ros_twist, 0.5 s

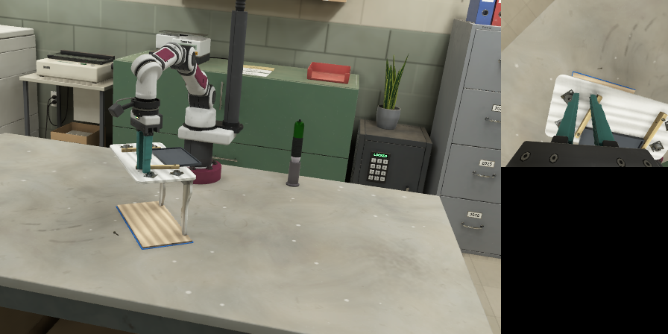R 538 4 207, -1 -1 -100, -67 -75 1, 21. Camera 1778 473 669, -94 -15 -32, -19 98 9

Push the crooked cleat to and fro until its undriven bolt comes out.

twist: {linear: {x: 0.000, y: 0.000, z: 0.000}, angular: {x: 0.00, y: 0.00, z: 0.00}}
gripper: {position: 0.028}
